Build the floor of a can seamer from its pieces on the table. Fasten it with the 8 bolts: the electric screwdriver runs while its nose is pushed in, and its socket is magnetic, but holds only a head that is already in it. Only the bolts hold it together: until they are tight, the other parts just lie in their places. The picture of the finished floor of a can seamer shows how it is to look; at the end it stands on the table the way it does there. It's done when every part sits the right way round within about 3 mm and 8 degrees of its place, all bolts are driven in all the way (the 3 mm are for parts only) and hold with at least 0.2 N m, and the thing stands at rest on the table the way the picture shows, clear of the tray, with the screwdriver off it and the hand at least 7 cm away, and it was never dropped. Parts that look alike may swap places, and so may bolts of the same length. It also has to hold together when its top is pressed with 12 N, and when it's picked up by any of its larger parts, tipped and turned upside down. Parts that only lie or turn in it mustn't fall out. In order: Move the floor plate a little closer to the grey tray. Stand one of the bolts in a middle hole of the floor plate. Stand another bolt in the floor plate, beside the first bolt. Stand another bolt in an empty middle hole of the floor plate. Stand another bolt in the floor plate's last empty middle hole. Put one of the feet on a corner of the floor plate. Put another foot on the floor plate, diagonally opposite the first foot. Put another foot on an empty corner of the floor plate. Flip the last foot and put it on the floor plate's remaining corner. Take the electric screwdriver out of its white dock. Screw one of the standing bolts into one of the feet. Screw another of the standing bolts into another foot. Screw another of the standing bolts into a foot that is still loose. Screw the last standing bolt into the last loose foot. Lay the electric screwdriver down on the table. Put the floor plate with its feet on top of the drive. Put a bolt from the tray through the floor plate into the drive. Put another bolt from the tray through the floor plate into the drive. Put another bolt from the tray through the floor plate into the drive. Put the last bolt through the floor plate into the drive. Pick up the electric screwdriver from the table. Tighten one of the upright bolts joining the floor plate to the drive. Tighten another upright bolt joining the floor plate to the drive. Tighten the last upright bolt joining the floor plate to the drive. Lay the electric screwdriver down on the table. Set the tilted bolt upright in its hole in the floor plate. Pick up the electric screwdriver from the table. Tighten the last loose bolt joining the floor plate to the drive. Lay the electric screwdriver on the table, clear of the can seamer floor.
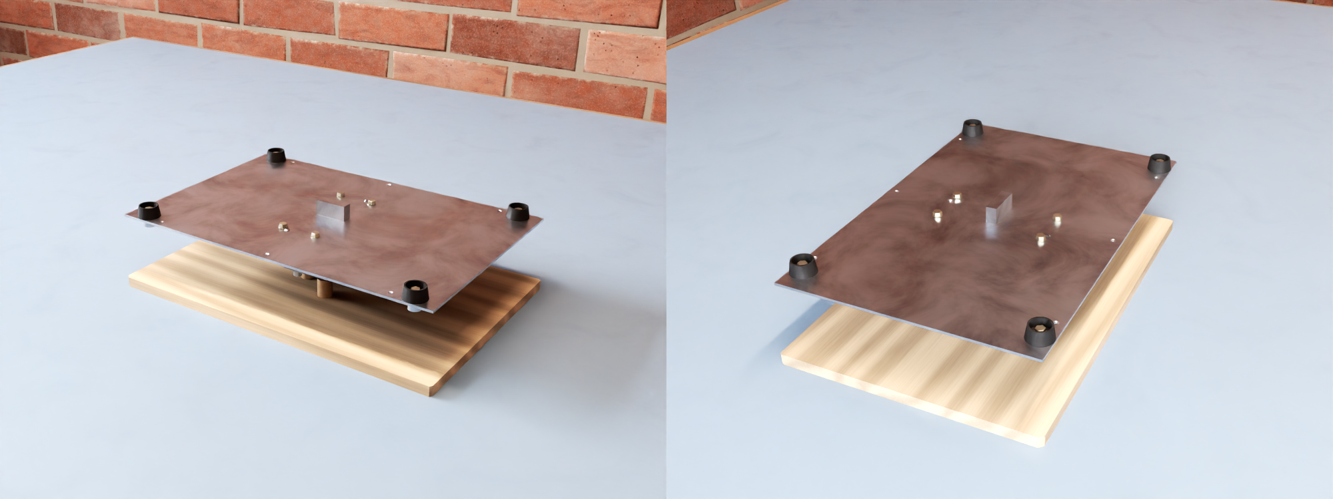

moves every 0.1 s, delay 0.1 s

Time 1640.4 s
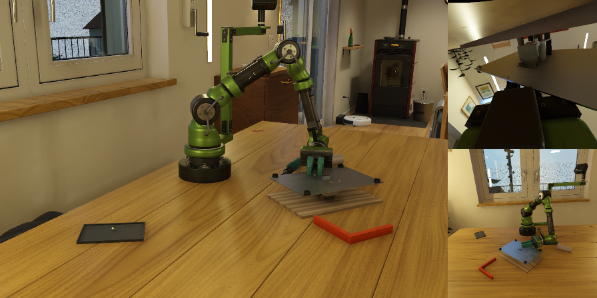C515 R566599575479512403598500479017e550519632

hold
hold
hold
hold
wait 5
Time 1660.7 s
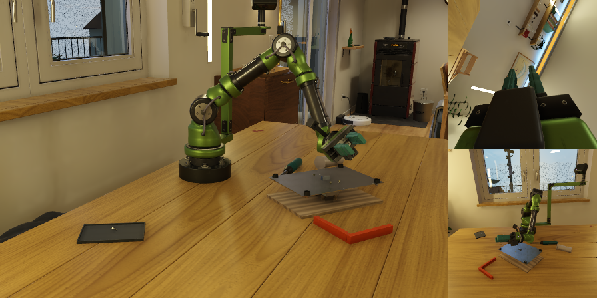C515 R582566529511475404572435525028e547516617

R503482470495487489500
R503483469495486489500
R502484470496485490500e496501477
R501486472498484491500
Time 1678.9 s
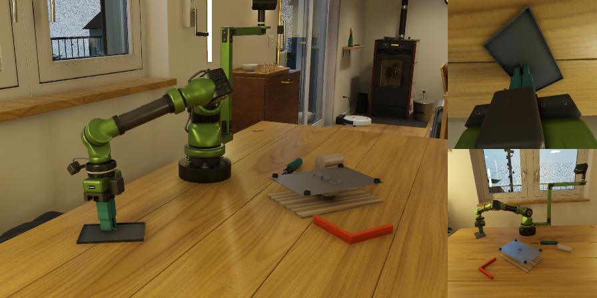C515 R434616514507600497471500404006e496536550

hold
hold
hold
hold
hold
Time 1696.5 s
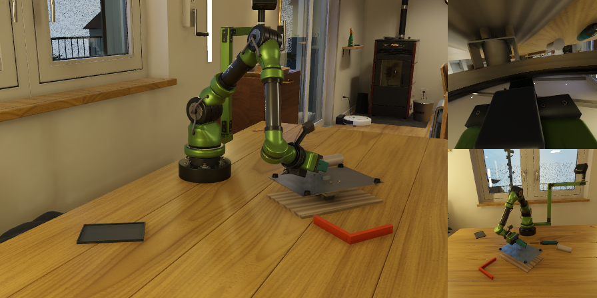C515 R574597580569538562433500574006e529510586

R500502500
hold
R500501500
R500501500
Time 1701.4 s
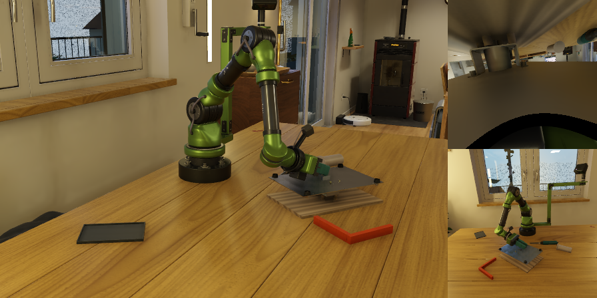C515 R573599580569538562433501574017e524509582

hold
hold
hold
hold
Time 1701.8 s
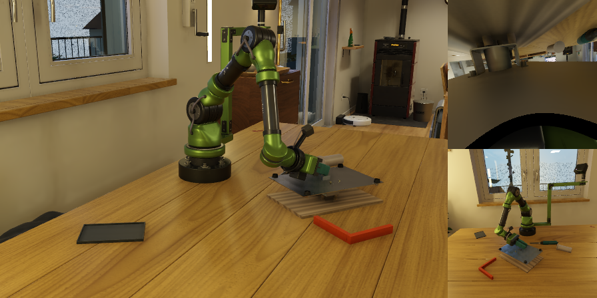C515 R573599580569538562433501574017e524509582

hold
hold
hold
hold
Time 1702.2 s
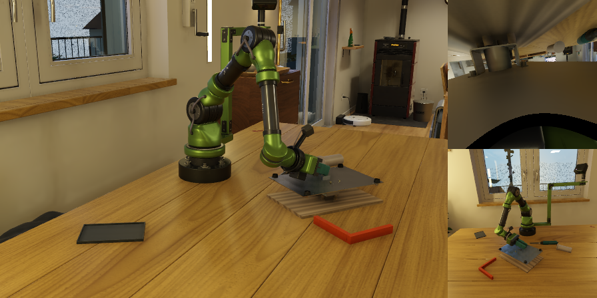C515 R573599580569538562433501574017e524509582

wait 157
R500500500500500500533
R500494500
R501486500500502500500
R503478498499505501500
R505472496499509501500
R511476496500513503500
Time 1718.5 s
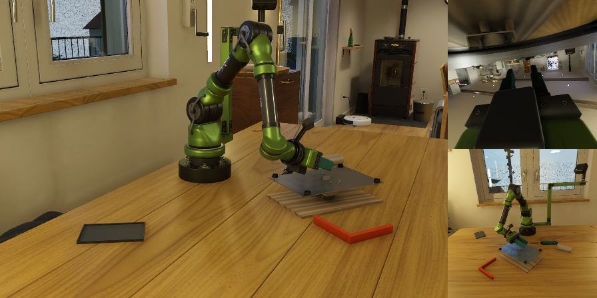C515 R574593580571539559436501577043e521505585

R518484496502515505500
R521490496504516506500
R521492496504516507500
R520494497505516508500
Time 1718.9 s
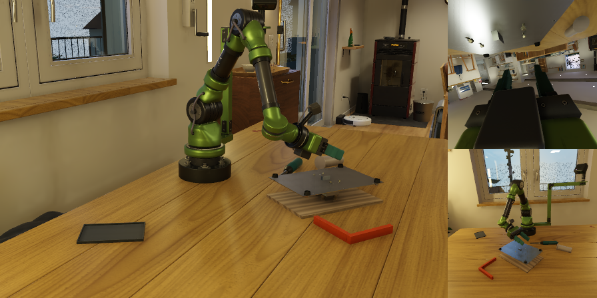C515 R581585578580542543454495589050e517498594

R519495498506516507500
R518496498506516507500
R517496497506516507500
R516497498506517506500
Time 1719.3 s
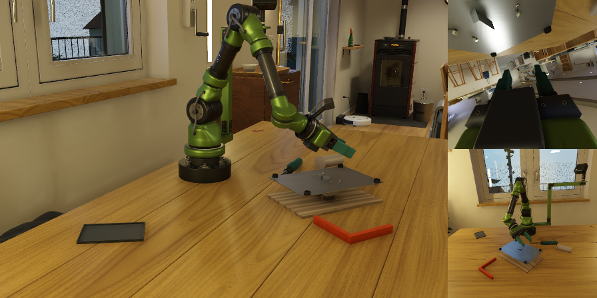C515 R589583577583549527479483596050e515494602

R515497499506517506500
R514498499507516505500
R514498500507516505500
R513498501507516505500
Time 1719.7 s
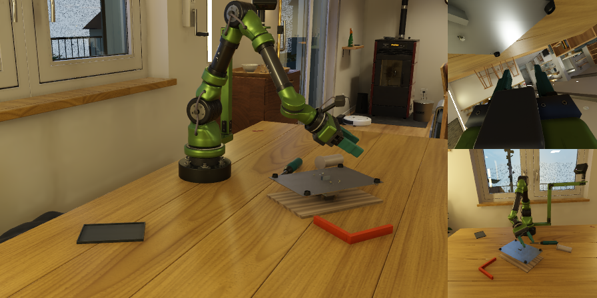C515 R596582576583555511505472596050e513492607

R511497501508516504500
R509498502508516504500
R509499504508516504500
R508500504508516504500
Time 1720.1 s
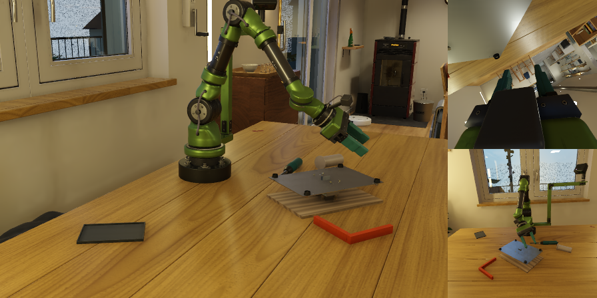C515 R601581577580560498530462587050e512491611

R506500504508516504500
R505500505508516504500
R504500505508516503500
R502500507508516503500
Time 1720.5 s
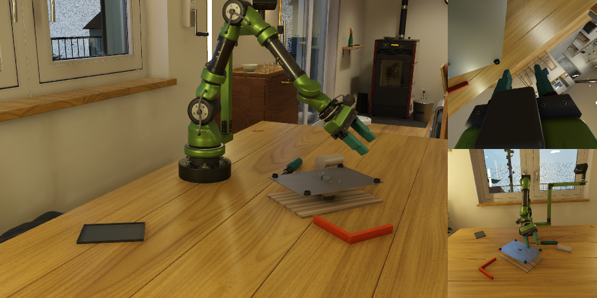C515 R604581579574566487553455572050e511491614

R500502509508516504500
R498503511506515505500
R497504512505513506500
R494505515504512507500
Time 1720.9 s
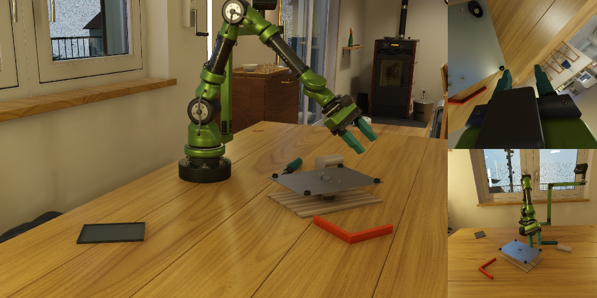C515 R604582583566572477571452551050e510490614

R489509521502511511500
R484512528501510514500
R477514530500510516500
R473514531499510516500
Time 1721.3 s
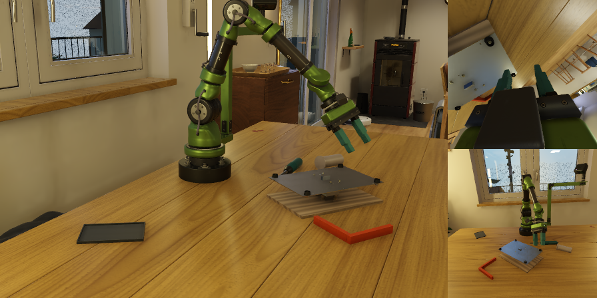C515 R600586592549582470585462536050e511490615

R471513531499511514500
R470511528500514512500
R472509524501516509500
R474508521501517506500
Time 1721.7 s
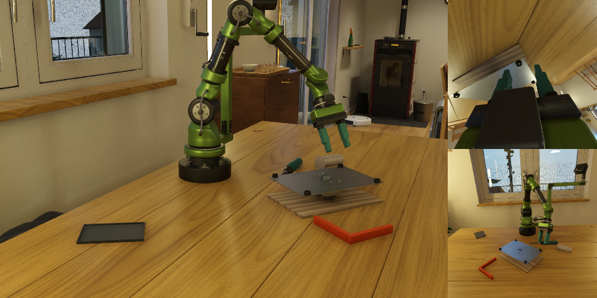C515 R587591605524590463596482519050e513491619

R474507520501518505500
R474505521501518504500
R473504521500518504500
R471504521499518505500
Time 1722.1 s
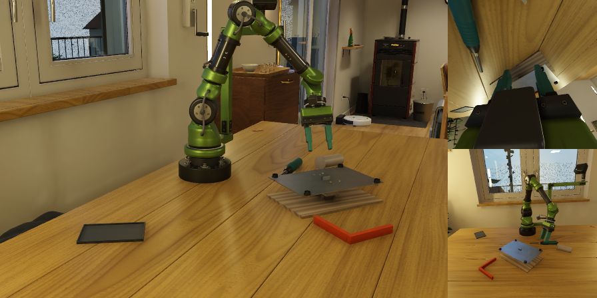C515 R575594615507591460599489493050e514491622

R470505521498518505500
R470506522498517505500
R472506521497515505500
R477509517497512505500
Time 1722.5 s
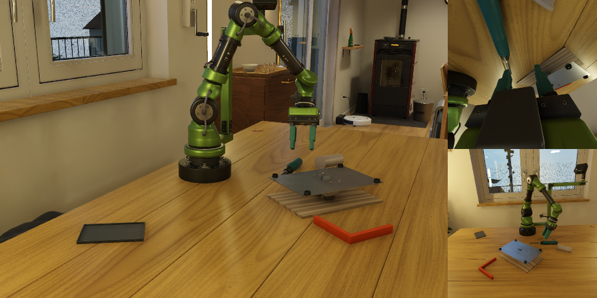C515 R562596624489590458594495466050e515492625

R487515512498506504500
R496519506499502503500
R501518503500500502500
R502514501
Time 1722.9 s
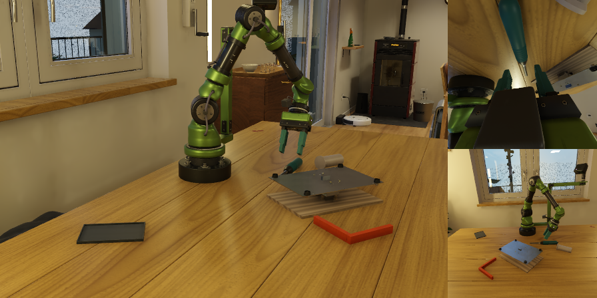C515 R556602630479587456590499456050e522495628

R501507501
hold
R500500500
hold
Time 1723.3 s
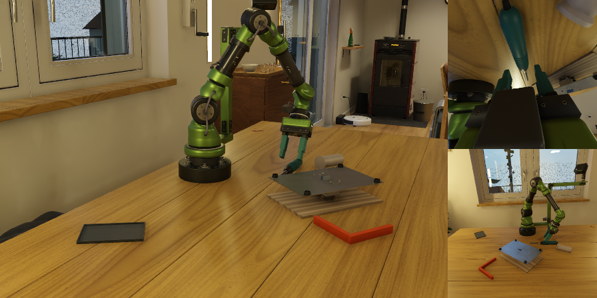C515 R556606630479587456590500456050e525496628

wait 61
R500503500
R500507500
R500511500
R501513500
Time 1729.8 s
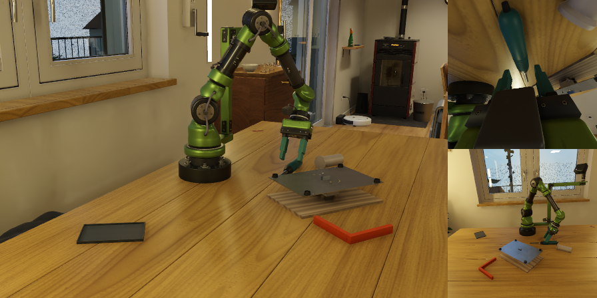C515 R556608630479587456590500456050e526497629

R501513500
R501512500
R500509500
R500507500
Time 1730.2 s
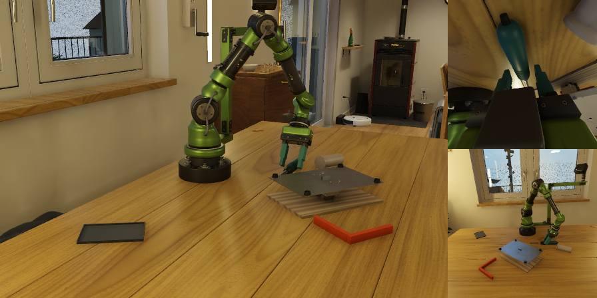C515 R556613630478587456590500456050e530500629

R500506499
R500504500
R500502500
R500501500500500500460
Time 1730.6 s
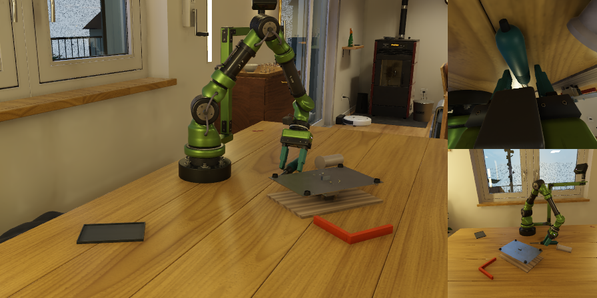C515 R556615630479587456590500456050e532501630

R500501500500500500460
R500500500500500500460
hold
hold
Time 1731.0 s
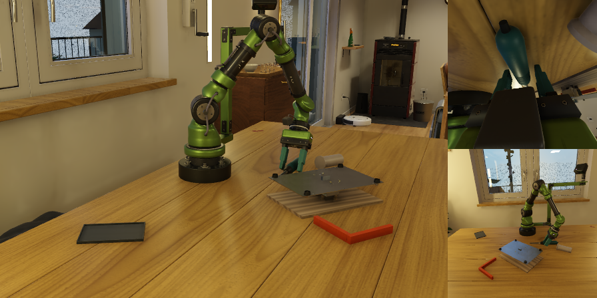C515 R556615630479587456590500456046e532501630

R500500500500500500461
hold
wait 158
R500499500
R500492500
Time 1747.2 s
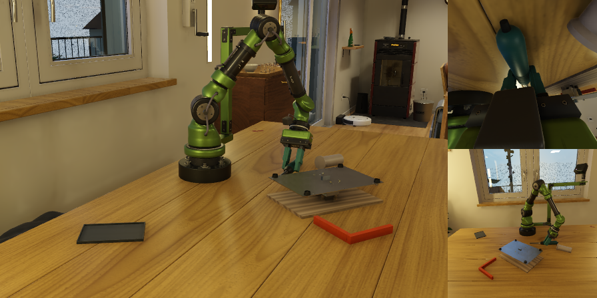C515 R556615630479587456590500456031e532501630

R500482501
R499471501
R499464500
R500458499
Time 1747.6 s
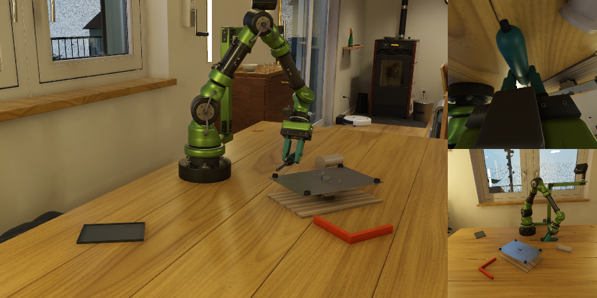C515 R556606630479587456590500456031e527498629

R501454499
R503459497498503499500
R504468494496507497500
R505480490494511495500
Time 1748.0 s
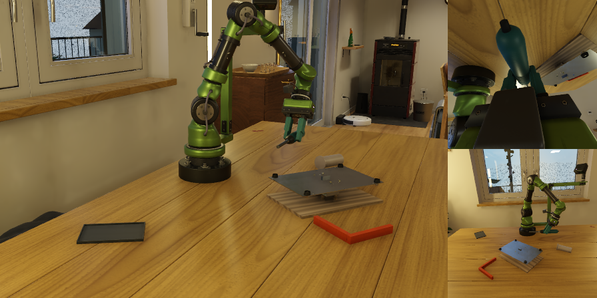C515 R557588629479587456588498453031e514491627

R506490488493514494500
R507494486492515493500
R506495486492515493500
R506495487493515493500
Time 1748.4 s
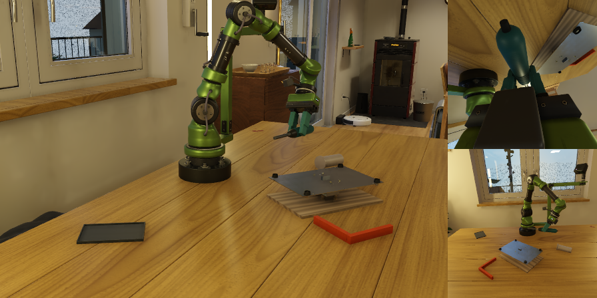C515 R559583623477584451576484437031e513491627

R506495487492515492500
R505496487492515492500
R505496487492514492500
R505495488492514492500
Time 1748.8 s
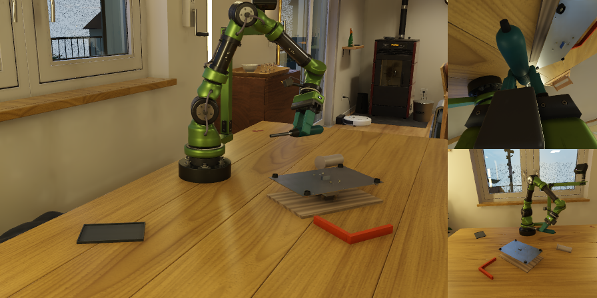C515 R562582618475581447557468424031e515491627

R504494488492514493500
R504494487492514493500
R504494487492514492500
R504494488492514491500
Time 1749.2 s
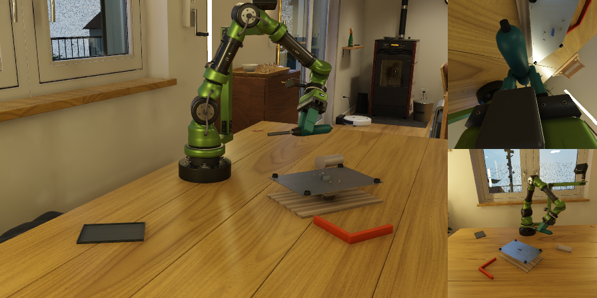C515 R564579612472577443535453419031e517492627

R503494488492514491500
R503494489492514492500
R503494488491513492500
R503494488491513491500
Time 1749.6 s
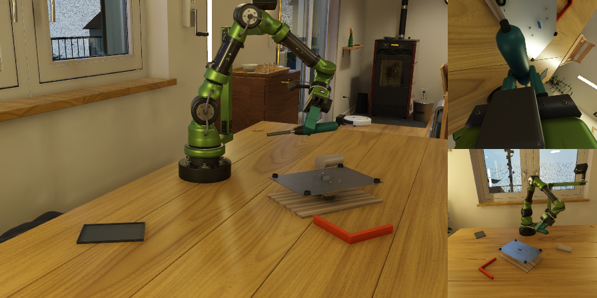C515 R565577606469574440510440421031e518493626

R503494488492513491500
R503494488492514491500
R503495489491514491500
R503495489491513491500
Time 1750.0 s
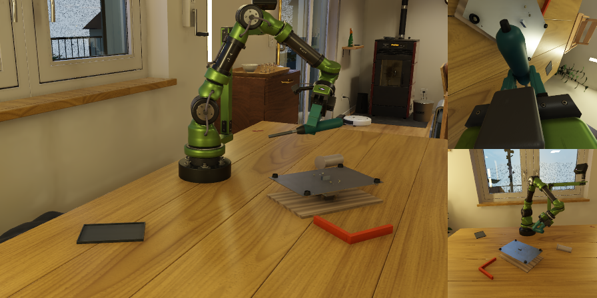C515 R566575601466571438484431430031e520494626

R502495490491512491500
R501495490491512491500
R501495490491513491500
R501495489491513491500
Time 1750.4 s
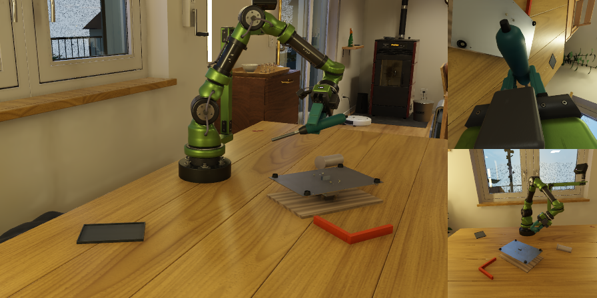C515 R567573597464567435462426445031e522494626

R501495489491513491500
R501495490491512491500
R501494490491512491500
R501494490490512490500
